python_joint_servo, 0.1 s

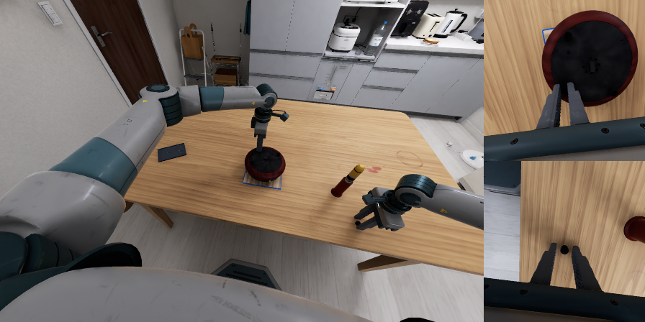R joints 70 72 -99 122 -111 70 -35, 431 -401 782, -1 0 -100, 100 -1 -1, 30. L joints 83 16 -93 77 -96 83 -28, 675 40 868, 0 0 -100, -100 0 0, 14. Torso joints 714. Base. Camera 130 13 1433, 61 13 -78, 20 -98 0
right.servo_j([1.220, 1.257, -1.726, 2.135, -1.936, 1.225, -0.616])
right.gripper.move(0.030)
left.servo_j([1.440, 0.272, -1.628, 1.349, -1.674, 1.453, -0.483])
left.gripper.move(0.014)
torso.move(0.714)
base.move(0.000, 0.000, 0.000)

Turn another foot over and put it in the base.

right.servo_j([1.215, 1.255, -1.727, 2.132, -1.942, 1.220, -0.615])
left.servo_j([1.439, 0.271, -1.629, 1.348, -1.675, 1.451, -0.483])
left.gripper.move(0.007)
